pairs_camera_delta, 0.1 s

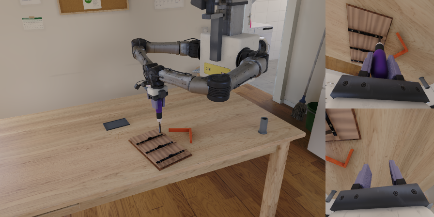R -56 -64 1509, 5 90 43, -65 -30 70, 46. L -23 -18 1332, 4 90 44, 80 -29 53, 34. Base. Camera 763, -4 -90 -43

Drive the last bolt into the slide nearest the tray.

R: position x=+0 y=+0 z=+0 | L: position x=+0 y=+3 z=+1 rotation rx=+0.0 ry=+0.0 rz=+0.0 grip=-33
